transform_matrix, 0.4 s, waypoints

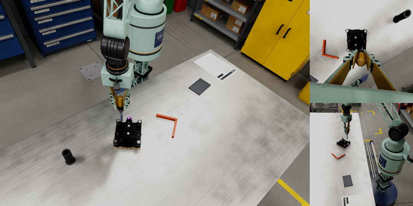R 282 -651 230, 1 2 -100, -91 -41 -1, 32. Base. Camera 683 -1148 1011, -26 59 -76, 86 51 9
matrix: 0.413 -0.911 0.006 0.282 -0.910 -0.413 0.023 -0.651 -0.019 -0.015 -1.000 0.230; gripper: 0.032
base: 0.000 0.000 0.000

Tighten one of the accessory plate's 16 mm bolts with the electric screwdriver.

matrix: 0.412 -0.911 -0.001 0.329 -0.911 -0.412 0.027 -0.661 -0.025 -0.011 -1.000 0.231; gripper: 0.000
base: 0.000 0.001 0.000
